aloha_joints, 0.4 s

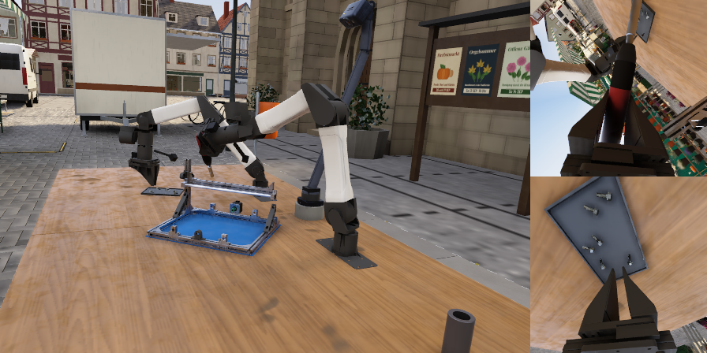R joints -20 42 66 69 88 16, 460 -427 37, 6 1 -100, 59 81 5, 13. L joints 59 12 107 -15 94 42, 323 -181 206, 55 -80 -24, 54 56 -63, 31. Camera 655 1112 408, -39 -90 -21, -92 39 5
[1.038, 0.204, 1.875, -0.267, 1.638, 0.729, 0.41, -0.350, 0.734, 1.149, 1.204, 1.537, 0.282, 0.18]

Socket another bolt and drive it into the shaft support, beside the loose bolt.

[1.038, 0.205, 1.875, -0.267, 1.638, 0.729, 0.28, -0.392, 0.725, 1.164, 1.253, 1.570, 0.249, 0.18]
